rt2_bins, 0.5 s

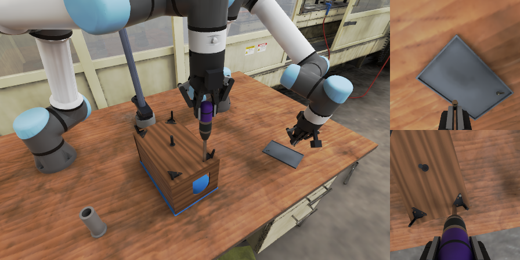R 508 46 1117, 0 0 -100, 20 98 0, 34. L 547 458 847, -24 8 -97, -46 -89 4, 2. Camera 861 -183 1394, -67 38 -64, 50 87 -2

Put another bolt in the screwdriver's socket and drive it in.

0 128 128 128 128 128 128 184 96 76 159 83 93 95 255
